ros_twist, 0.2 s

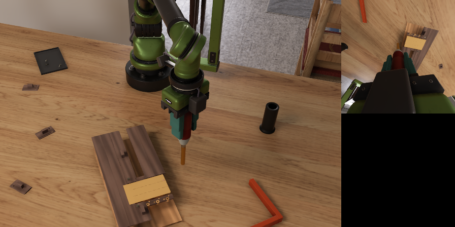R 440 242 234, 0 0 -100, 87 -50 0, 32. Camera 1050 395 856, -70 -21 -68, -29 96 1

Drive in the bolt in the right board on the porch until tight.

twist: {linear: {x: 0.184, y: -0.116, z: -0.019}, angular: {x: 0.00, y: 0.00, z: 0.00}}
gripper: {position: 0.000}
